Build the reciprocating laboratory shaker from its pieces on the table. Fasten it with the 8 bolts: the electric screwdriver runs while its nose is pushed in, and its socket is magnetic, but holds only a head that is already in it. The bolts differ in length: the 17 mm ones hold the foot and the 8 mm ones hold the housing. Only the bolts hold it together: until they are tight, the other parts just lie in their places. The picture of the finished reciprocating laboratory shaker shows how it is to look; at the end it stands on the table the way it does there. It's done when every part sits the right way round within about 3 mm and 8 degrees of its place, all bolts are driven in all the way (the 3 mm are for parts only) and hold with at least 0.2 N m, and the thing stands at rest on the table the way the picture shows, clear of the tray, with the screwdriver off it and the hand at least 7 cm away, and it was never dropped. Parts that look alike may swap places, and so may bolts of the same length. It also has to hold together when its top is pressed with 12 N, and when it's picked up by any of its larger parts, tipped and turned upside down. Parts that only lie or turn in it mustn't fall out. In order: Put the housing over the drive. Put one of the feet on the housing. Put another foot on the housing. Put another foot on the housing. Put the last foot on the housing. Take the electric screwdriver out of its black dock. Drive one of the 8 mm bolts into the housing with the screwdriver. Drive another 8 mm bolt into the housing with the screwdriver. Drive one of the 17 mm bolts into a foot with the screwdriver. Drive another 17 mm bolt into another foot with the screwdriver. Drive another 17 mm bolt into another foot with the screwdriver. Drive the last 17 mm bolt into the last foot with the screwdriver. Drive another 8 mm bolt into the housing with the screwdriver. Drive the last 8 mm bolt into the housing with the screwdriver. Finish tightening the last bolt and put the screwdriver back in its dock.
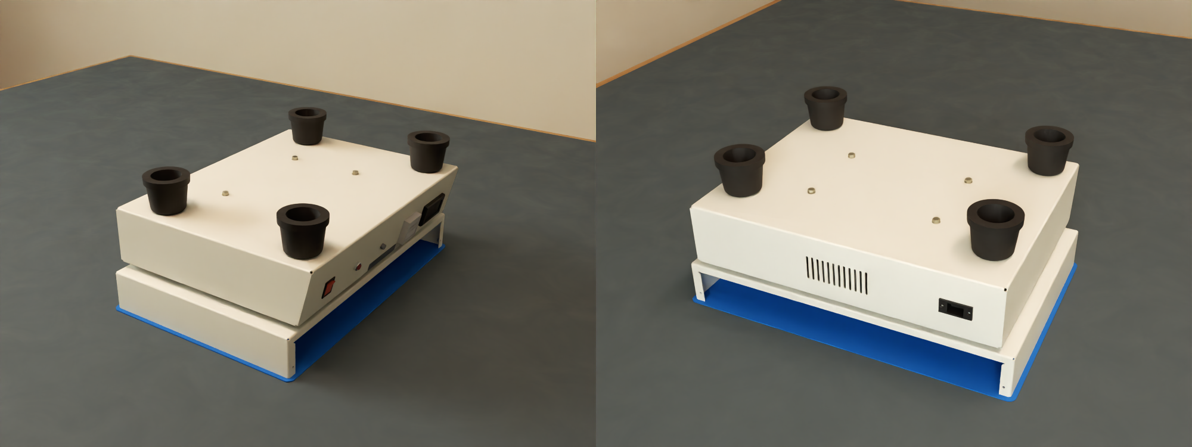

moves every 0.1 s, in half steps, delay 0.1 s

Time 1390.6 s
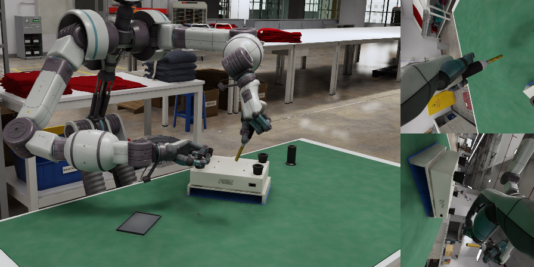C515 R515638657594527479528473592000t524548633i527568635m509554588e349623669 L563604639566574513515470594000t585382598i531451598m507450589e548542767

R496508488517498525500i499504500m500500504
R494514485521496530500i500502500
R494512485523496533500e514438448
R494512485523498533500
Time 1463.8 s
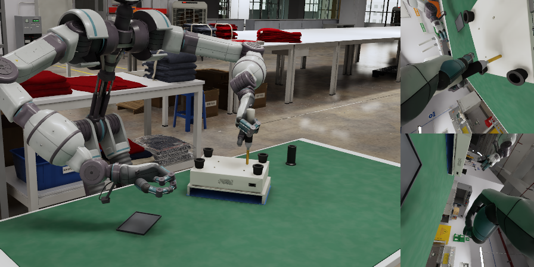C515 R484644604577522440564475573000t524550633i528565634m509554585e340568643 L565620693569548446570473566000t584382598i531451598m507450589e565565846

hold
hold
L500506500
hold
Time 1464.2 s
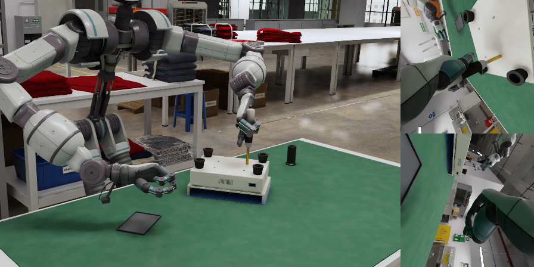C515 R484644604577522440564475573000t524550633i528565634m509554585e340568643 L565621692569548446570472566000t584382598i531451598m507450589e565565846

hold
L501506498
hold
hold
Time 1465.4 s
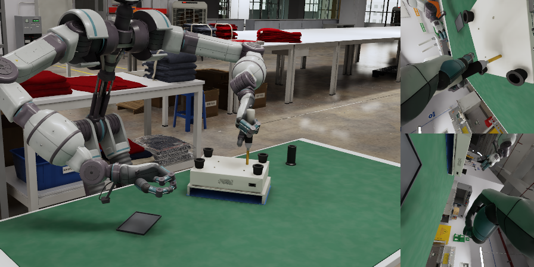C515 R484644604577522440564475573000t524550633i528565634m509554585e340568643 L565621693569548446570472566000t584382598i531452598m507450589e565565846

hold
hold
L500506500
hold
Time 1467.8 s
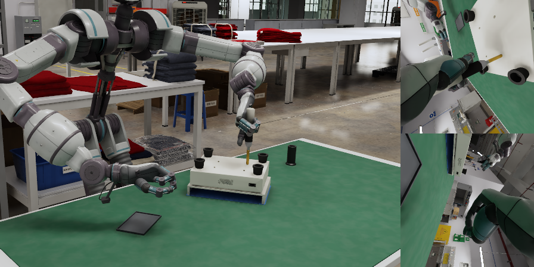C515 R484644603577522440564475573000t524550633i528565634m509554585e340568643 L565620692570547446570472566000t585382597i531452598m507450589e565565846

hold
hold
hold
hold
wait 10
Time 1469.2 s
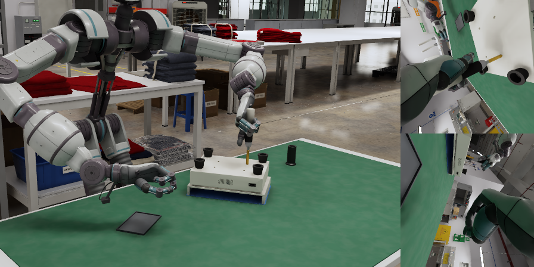C515 R484644604577522440564475573000t524550633i528565634m509554585e340568643 L565620692569547446570472566000t585382597i531452598m507450589e565565846

L500500500
L500502500501500498500
L501504498
L501506498
hold
L503504499499500497500
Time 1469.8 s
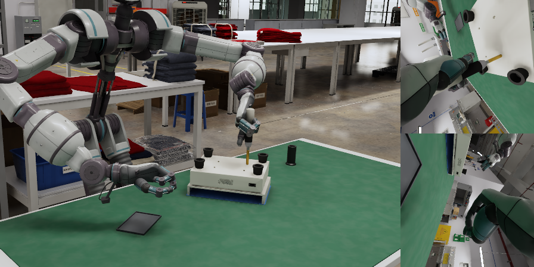C515 R484644604577522440564475573000t524550633i528565634m509554585e340568643 L565620692570547446570472566000t584382597i531452597m507450589e566565846

hold
hold
L500504500
Le499502502
hold
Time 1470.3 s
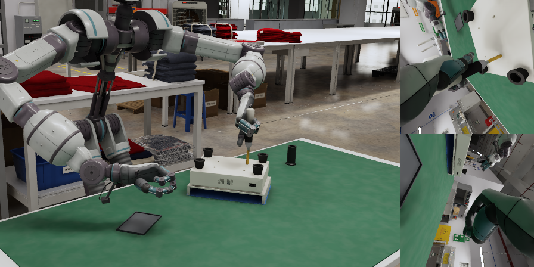C515 R484644604577522440564475573000t524550633i528565634m509554585e340568643 L565620692570547446570471566000t584382597i531452597m507450589e566565846

L503504499
hold
hold
hold
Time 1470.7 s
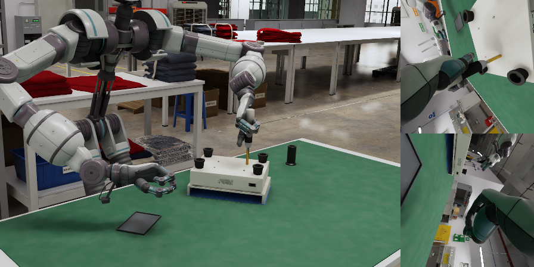C515 R484644604577522440564475573000t524550633i528565634m509554585e340568643 L565620692570547446570471566000t584382597i531452597m507450589e566564846

hold
hold
L504506501
hold
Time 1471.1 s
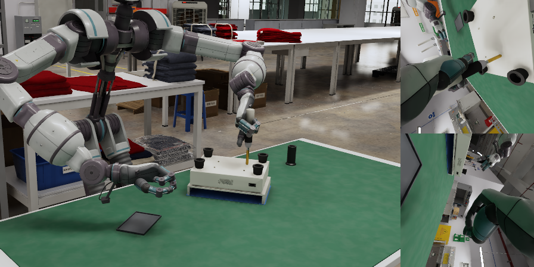C515 R484644604577522440564475573000t524550633i528565634m509554585e340568643 L565620692570548446570472566000t584382597i531452597m507450589e566564846

hold
L503504499
L503502497
L501498496
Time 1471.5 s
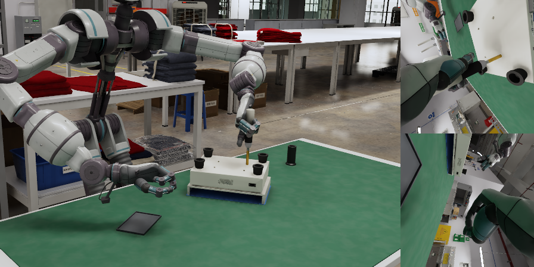C515 R484644604577522440564475573000t524550633i528565634m509554585e340568643 L565621692570548446570471565000t585382597i531452597m507450589e566564846

L501492498498500499500
L501492498
L501490498500500500500
L498492499500500500500
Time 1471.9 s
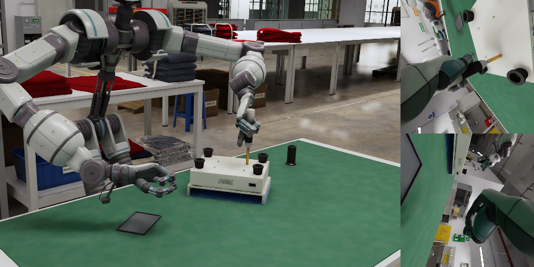C515 R484644603577522440564475573000t524550633i528565634m509554585e339568643 L565620692570547446570472566000t585382597i531452597m507450589e566564846

hold
hold
hold
hold
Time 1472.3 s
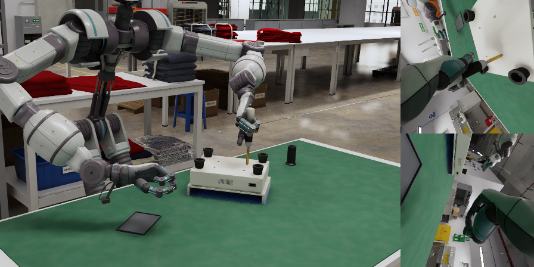C515 R484644603577522440564475573000t524550633i528565634m509554585e340568643 L565619692570547446570471566000t585382597i531452597m507450589e566564846

hold
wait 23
L499502502
L502504501
L502504501501500498500
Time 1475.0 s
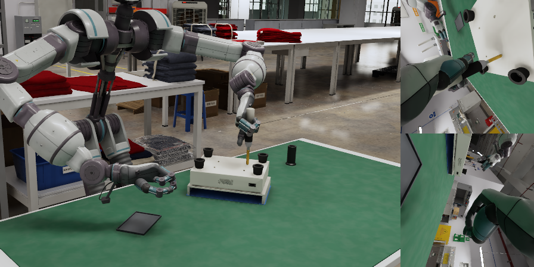C515 R484644604577522440564475573000t524550633i528565634m509554585e340568643 L565620692570547446570472566000t585382597i531452597m507450589e566564846

L500504500
L499504502
L499504502
L497504501
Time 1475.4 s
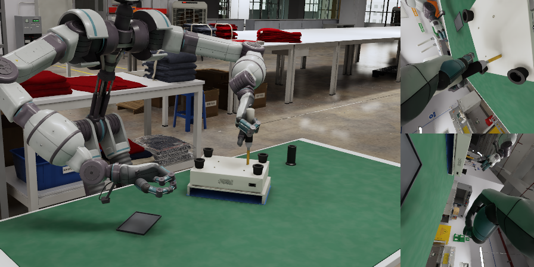C515 R484644604577522440564475573000t524550633i528565634m509554585e340568643 L565620692570547446570471566000t584382597i531452597m507450589e566564846

hold
L499504497
L501502496500500500500
hold
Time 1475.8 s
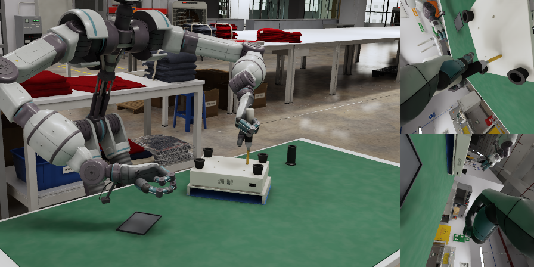C515 R484644604577522440564475573000t524550633i528565634m509554585e340568643 L565620692570547446570471565000t585382597i531452597m507450589e566564845

L503504499
L504506501
L503504503
L501504504
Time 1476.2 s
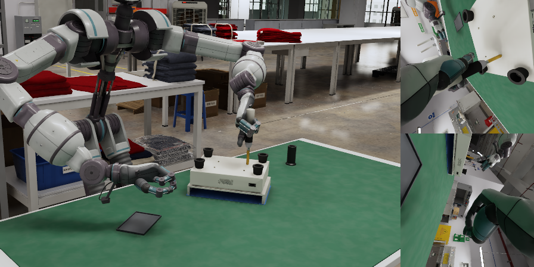C515 R484644604577522440564475573000t524550633i528565634m509554585e340568643 L565620692570547446570471565000t584382597i531452597m507450589e566564845

L499504504
L497506503
L496504501
L497504497
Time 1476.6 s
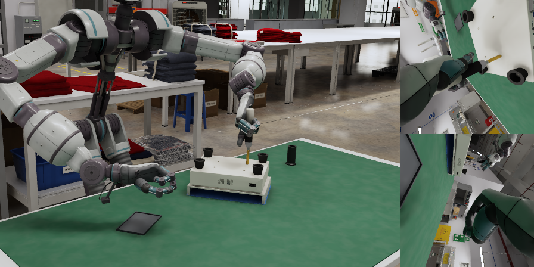C515 R484644604577522440564475573000t524550633i528565634m509554585e340568643 L565620692570547446570471565000t584382597i531452597m507450589e566564846

L500504494
L504506495
L507506498
L506504502
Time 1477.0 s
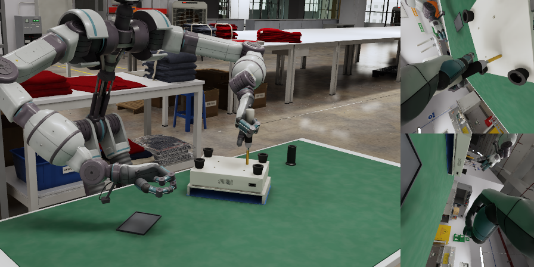C515 R484644604577522440564475573000t524550633i528565634m509554585e340568643 L565620692570548446570471565000t585382597i531452597m507450589e566564845

L505504504
L501506504
hold
L499504502
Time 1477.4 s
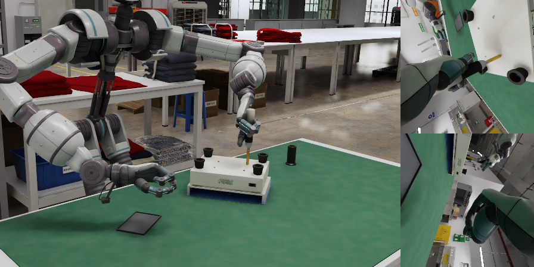C515 R484644604577522440564475573000t524550633i528565634m509554585e340568643 L565620692570547446570471565000t584382597i531452597m507450589e566564846

L500504500
hold
hold
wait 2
L500506500
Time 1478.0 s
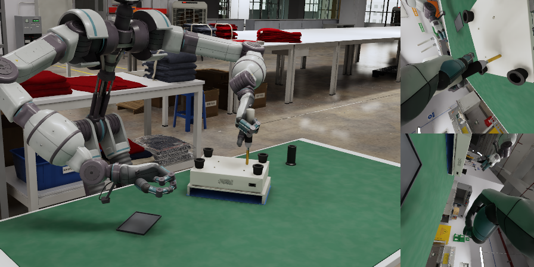C515 R484644604577522440564475573000t524550633i528565634m509554585e340568643 L565620692570548447570471565000t584382597i531452597m507450589e566564845

hold
hold
hold
L503506499
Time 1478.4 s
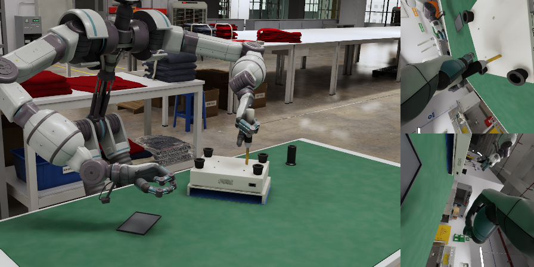C515 R484644604577522440564475573000t524550633i528565634m509554585e340568643 L564620692570548447570471565000t585382597i531452597m507450589e566564845

hold
hold
hold
hold
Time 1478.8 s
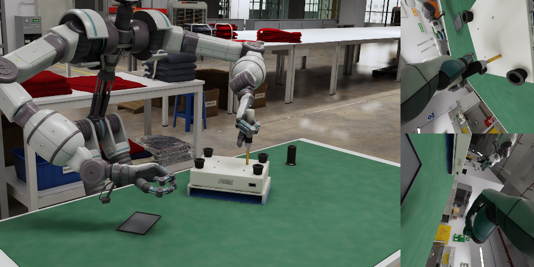C515 R484644604577522440564475573000t524550633i528565634m509554585e340568643 L565621692570548447570471565000t585382597i531452597m507450589e566564845

L503504499
hold
hold
hold
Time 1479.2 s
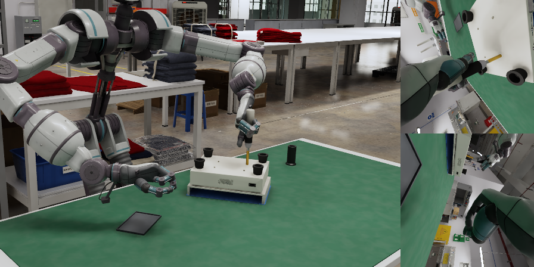C515 R484644604577522440564475573000t524550633i528565634m509554585e340568643 L565621692570548447570471565000t585382597i531452597m507450589e566564845

hold
L501504498
hold
L500506500
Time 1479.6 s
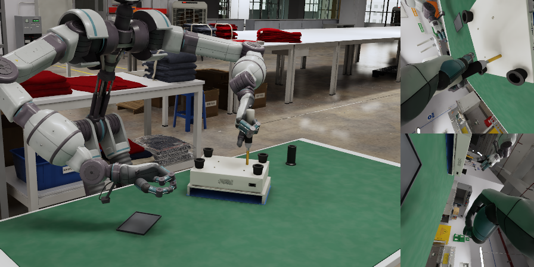C515 R484644604577522440564475573000t524550633i528565634m509554585e340568643 L565621692570548447570471565000t585382597i531452597m507450589e566564845

hold
hold
hold
hold
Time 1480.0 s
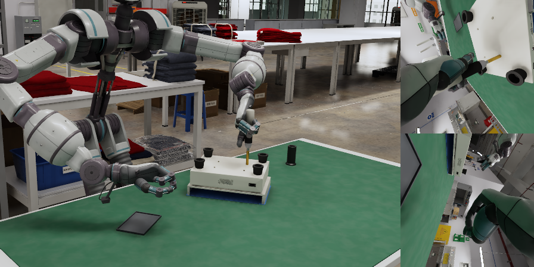C515 R484644604577522440564475573000t524550633i528565634m509554585e340568643 L565621692570548447570471565000t585382597i531452597m507450589e566565845

Li500500493
hold
hold
hold
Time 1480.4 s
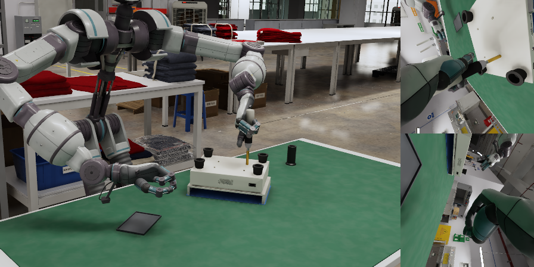C515 R484644604577522440564475573000t524550633i528565634m509554585e340568643 L565621692570548447570471565000t584382597i531452597m507450589e566564845

L501500498498500499500
L501496498
L501494498498500499500
L500494500
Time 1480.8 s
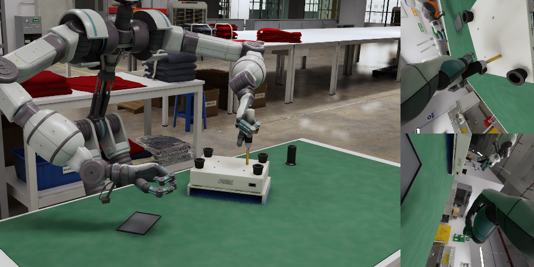C515 R484644604577522440564475573000t524550633i528565634m509554585e340568643 L565621692570548447570471565000t585382597i531452597m507450589e566564845

L500494500
hold
hold
hold
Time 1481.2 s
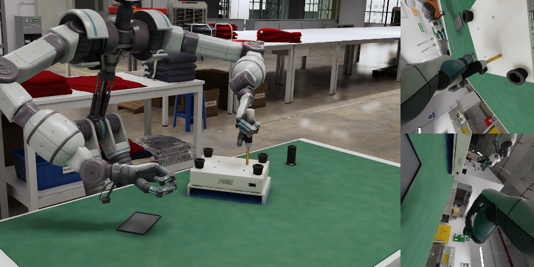C515 R484644603577522440564475573000t524550633i528565634m509554585e339568643 L565620692570547446570471565000t585382597i531452597m507450589e566565846

hold
hold
hold
hold
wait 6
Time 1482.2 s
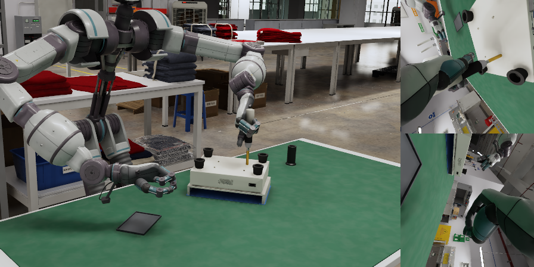C515 R484644603577522440564475573000t524550633i528565634m509554585e340568643 L565620692570547446570471565000t585382597i531452597m507450589e566565846

hold
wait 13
L501500498
L501502498500500500500
L502506501499500497500
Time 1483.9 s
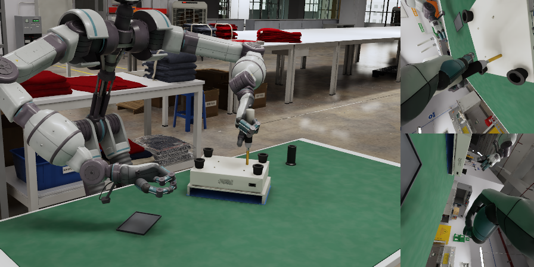C515 R484644604577522440564475573000t524550633i528565634m509554585e340568643 L565620692570547446570471565000t585382597i531452597m507450589e566565846

hold
L504508501
hold
hold
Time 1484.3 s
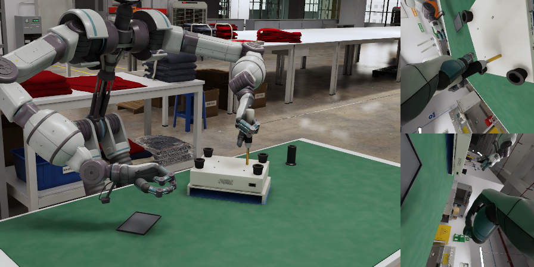C515 R484644604577522440564475573000t524550633i528565634m509554585e340568643 L565621692570547446570471565000t585382597i531452597m507450589e565565846

hold
hold
hold
hold
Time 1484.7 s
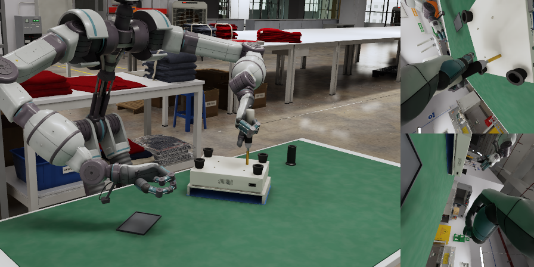C515 R484644604577522440564475573000t524550633i528565634m509554585e340568643 L565621692570547446570471565000t585382597i531452597m507450589e566565846

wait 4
L502500501
L502496501500500500500
L502496501
L500494500
hold
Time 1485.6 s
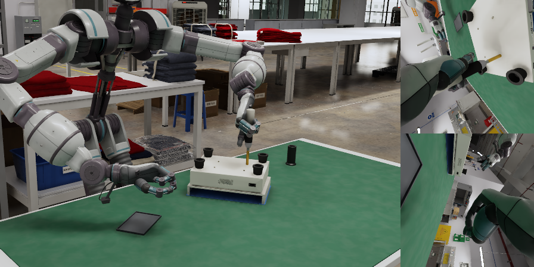C515 R484644603577522440564475573000t524550633i528565634m509554585e340568643 L565621692570548447570471565000t585382597i531452597m507450589e566564846

L500494500
hold
hold
hold
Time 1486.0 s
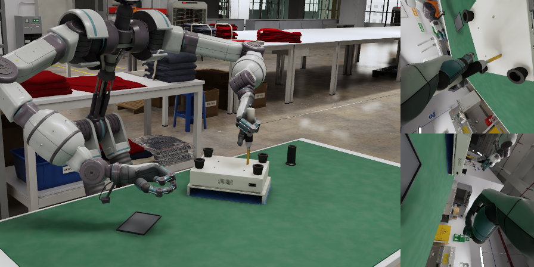C515 R484644604577522440564475573000t524550633i528565634m509554585e340568643 L565620692570547446570471565000t585382597i531452597m507450589e566564846

hold
hold
hold
hold
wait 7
